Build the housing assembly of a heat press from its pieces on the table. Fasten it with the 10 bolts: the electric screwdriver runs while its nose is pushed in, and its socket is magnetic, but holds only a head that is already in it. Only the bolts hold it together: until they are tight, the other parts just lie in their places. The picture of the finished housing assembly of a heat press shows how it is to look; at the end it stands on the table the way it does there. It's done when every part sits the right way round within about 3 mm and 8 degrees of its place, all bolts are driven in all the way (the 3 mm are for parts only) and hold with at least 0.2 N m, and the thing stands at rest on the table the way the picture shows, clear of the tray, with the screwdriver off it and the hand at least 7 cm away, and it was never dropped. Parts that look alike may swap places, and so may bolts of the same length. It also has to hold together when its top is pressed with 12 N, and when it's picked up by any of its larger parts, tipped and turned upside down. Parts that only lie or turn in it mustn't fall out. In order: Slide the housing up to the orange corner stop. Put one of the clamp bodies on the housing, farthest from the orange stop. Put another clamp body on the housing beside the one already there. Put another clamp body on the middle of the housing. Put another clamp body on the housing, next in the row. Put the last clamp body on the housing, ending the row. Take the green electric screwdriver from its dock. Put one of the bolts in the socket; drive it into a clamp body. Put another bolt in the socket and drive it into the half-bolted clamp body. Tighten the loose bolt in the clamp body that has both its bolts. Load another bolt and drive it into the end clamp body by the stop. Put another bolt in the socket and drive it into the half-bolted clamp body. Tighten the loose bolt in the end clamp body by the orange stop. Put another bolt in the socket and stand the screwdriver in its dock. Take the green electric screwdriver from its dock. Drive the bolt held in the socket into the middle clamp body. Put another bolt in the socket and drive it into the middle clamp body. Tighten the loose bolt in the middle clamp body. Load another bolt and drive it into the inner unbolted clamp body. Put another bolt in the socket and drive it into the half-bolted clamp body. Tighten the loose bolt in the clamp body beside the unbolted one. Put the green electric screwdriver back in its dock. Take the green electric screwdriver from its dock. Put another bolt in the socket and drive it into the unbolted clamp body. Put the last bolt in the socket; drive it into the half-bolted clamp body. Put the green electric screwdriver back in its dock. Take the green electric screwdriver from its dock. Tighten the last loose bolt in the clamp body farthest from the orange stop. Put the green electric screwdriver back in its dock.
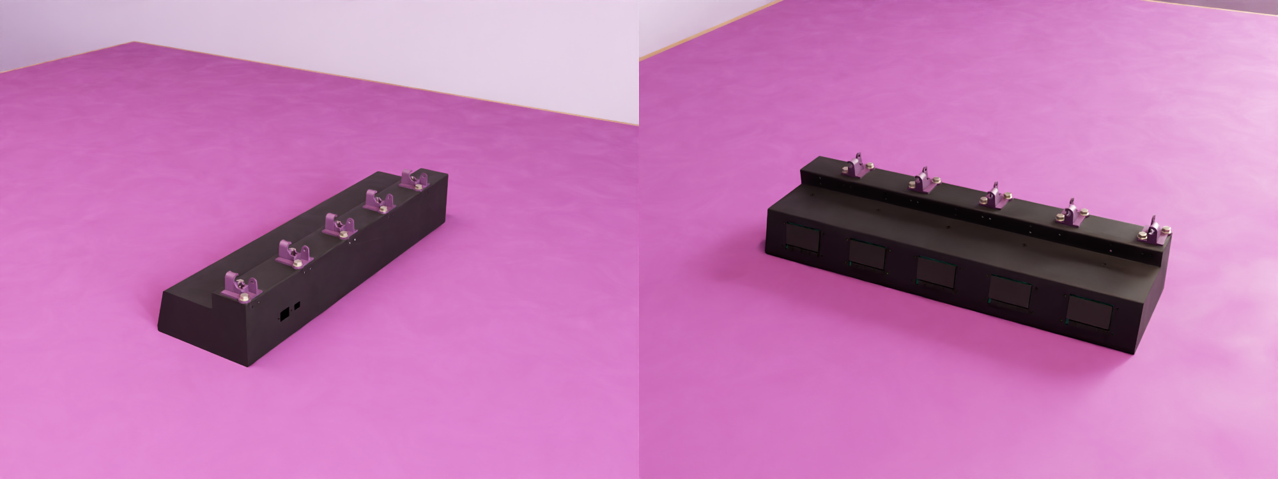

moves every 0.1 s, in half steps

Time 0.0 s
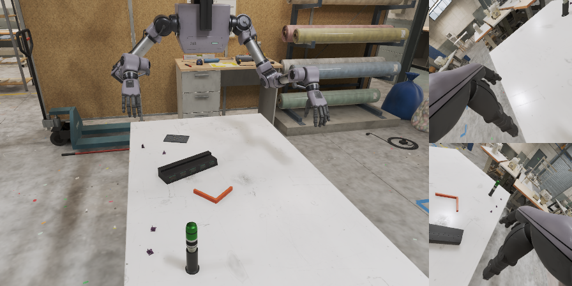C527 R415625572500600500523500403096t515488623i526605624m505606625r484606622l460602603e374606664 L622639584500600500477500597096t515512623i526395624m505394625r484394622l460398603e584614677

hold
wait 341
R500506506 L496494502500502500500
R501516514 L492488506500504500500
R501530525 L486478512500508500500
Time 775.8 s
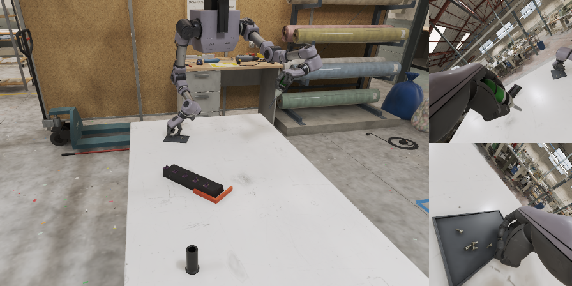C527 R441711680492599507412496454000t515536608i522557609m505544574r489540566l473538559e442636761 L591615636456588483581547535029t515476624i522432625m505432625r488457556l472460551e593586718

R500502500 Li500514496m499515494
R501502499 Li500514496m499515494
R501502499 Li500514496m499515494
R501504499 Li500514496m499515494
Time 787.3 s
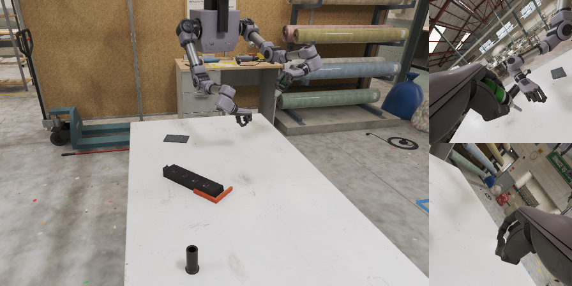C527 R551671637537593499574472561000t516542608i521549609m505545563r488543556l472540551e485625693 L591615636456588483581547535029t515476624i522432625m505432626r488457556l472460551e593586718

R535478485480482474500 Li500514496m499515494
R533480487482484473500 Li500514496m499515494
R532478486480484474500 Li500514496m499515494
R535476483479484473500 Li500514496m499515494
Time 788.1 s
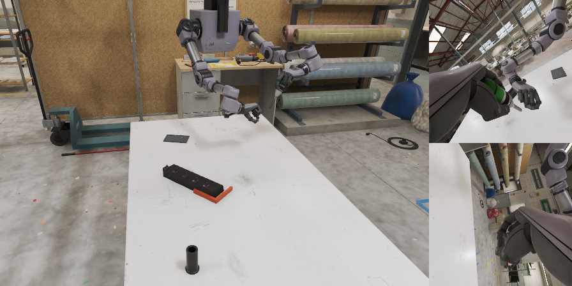C527 R567661631571569486545470584000t516542608i521549609m505545563r488543556l472540551e489617685 L591615636456588483581547535029t515476624i522432625m505432626r488457556l472460551e593586718

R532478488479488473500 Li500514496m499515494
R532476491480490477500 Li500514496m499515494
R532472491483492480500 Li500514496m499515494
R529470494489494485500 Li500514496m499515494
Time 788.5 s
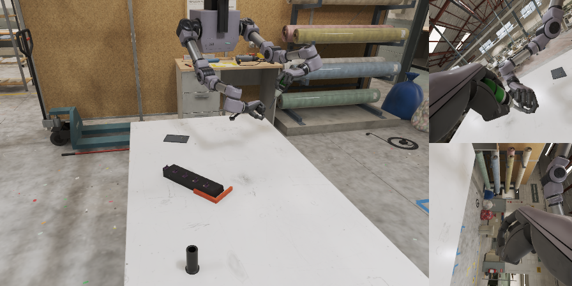C527 R575655629583553483534476591000t516542608i521549609m505545563r488543556l472540551e492613682 L591615636456588483581547535029t515476624i522432625m505432626r488457556l472460551e593586718

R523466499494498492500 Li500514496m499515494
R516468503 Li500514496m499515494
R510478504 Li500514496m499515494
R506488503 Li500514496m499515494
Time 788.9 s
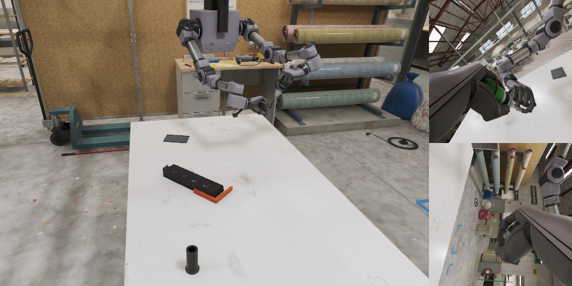C527 R578649629584551483533476591000t516542608i521549609m505545563r488543556l472540551e493612683 L591615636456588483581547535029t515476624i522432625m505432626r488457556l472460551e593586718

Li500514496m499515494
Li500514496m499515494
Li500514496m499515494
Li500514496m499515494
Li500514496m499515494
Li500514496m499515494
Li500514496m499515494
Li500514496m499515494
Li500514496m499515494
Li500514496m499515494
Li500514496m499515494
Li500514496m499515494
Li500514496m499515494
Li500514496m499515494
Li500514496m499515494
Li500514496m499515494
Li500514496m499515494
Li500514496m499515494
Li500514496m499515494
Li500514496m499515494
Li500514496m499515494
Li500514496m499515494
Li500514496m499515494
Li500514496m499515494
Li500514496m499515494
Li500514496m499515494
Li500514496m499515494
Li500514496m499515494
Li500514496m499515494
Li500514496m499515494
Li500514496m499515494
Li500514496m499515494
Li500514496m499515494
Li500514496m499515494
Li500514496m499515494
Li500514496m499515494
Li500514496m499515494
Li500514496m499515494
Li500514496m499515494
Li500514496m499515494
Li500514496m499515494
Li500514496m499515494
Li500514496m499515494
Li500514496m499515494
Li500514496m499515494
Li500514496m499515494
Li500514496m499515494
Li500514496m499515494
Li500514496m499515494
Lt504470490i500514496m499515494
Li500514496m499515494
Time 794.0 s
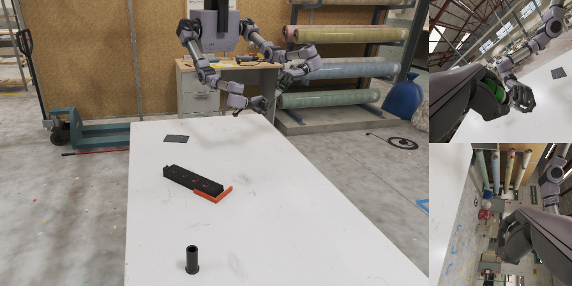C527 R578648629584551483533476591000t516542608i521549609m505545563r488543556l472540551e493613683 L591615636456588483581547535029t515476624i522432625m505432626r488457556l472460551e593586718

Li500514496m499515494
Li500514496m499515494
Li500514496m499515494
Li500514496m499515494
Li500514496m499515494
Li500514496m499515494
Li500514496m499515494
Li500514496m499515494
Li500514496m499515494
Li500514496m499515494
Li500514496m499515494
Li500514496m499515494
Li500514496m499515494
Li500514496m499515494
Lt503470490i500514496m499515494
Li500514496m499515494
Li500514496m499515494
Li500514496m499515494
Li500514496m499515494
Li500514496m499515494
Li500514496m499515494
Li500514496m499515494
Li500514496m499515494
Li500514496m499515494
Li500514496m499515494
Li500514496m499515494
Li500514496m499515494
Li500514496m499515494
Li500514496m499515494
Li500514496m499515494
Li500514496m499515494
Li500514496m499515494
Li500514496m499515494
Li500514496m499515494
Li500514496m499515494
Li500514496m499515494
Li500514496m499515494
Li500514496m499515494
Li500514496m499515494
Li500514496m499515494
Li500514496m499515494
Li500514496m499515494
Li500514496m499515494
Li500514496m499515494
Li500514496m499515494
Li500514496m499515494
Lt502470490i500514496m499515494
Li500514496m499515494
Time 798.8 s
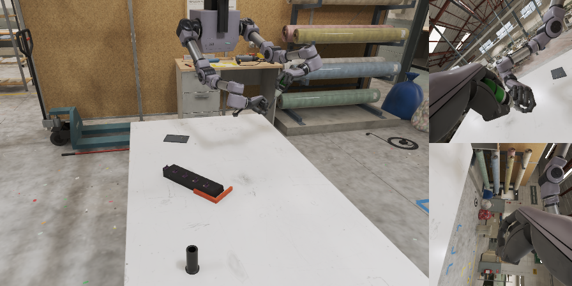C527 R578648629584551483533476591000t516542608i521549609m505545563r488543556l472540551e493613683 L591615636456588483581547535029t515476624i522432625m505432625r488457556l472460551e593586718

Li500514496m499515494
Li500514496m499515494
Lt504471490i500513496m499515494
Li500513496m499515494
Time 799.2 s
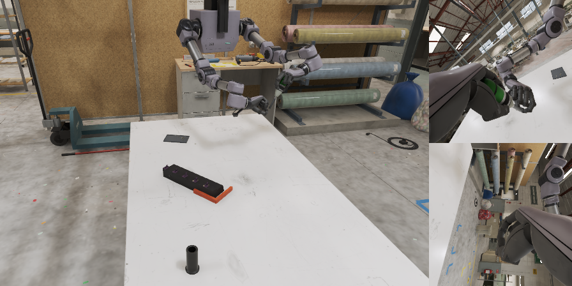C527 R578648629584551483533476591000t516542608i521549609m505545563r488543556l472540551e493613683 L591615636456588483581547535029t514476624i522432625m505432625r488457556l472460551e593586718

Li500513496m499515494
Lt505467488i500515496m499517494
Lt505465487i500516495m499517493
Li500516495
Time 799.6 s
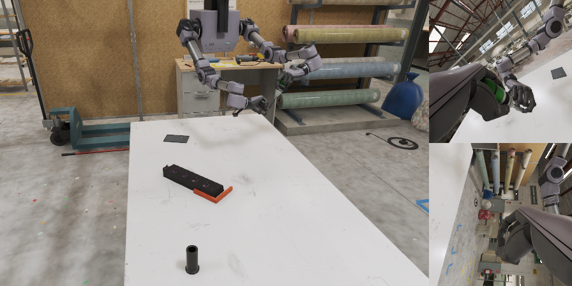C527 R578648629584551483533476591000t516542608i521549609m505545563r488543556l472540551e493613683 L591615636456588483581547535029t514476624i522432625m505432625r488457556l472460551e593586718

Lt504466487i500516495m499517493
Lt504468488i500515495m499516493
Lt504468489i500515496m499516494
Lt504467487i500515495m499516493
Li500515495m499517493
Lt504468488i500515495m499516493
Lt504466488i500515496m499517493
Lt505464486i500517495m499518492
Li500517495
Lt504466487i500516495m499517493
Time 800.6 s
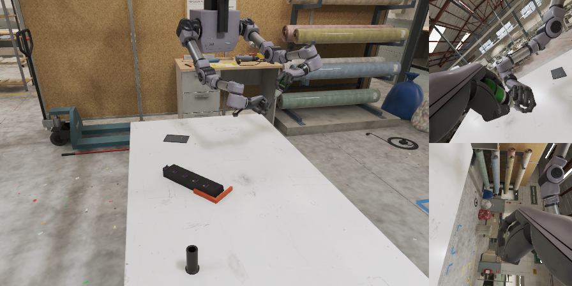C527 R578648629584551483533476591000t516542608i521549609m505545563r488543556l472540551e493613683 L591615636456588483581547535029t515476624i522432625m505432625r488457556l472460551e593586718

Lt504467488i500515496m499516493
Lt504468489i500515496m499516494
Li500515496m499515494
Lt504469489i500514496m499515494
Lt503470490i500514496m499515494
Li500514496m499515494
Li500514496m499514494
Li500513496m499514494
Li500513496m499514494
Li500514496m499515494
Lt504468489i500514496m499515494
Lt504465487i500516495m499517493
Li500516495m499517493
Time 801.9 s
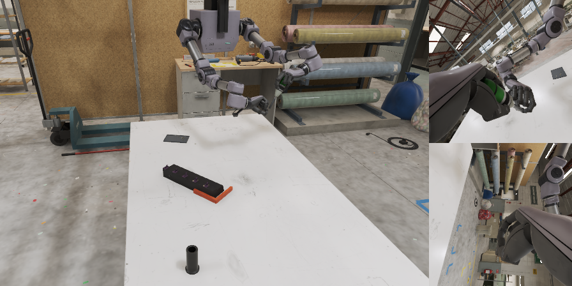C527 R578648629584551483533476591000t516542608i521549609m505545563r488543556l472540551e493613683 L591615636456588483581547535029t515476624i522432625m505432625r488457556l472460551e593586718

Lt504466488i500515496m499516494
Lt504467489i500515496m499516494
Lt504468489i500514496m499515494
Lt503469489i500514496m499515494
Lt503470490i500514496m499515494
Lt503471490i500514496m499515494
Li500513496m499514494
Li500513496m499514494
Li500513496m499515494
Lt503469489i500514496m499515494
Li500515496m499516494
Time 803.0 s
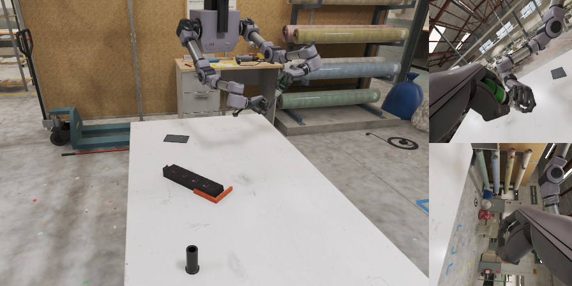C527 R578648629584551483533476591000t516542608i521549609m505545563r488543556l472540551e493613683 L591615636456588483581547535029t515476624i522432625m505432625r488457556l472460551e593586718

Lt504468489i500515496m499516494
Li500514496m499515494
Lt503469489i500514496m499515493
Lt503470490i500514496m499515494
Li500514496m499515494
